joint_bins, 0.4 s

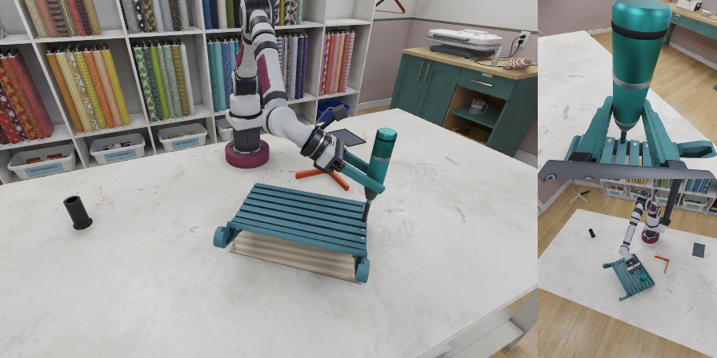R joints 11 40 94 70 61 38, 565 84 217, 55 69 -46, 78 -62 0, 38. Camera 926 -336 564, -75 35 -56, 42 91 0

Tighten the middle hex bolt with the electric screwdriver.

128 128 128 128 128 128 0
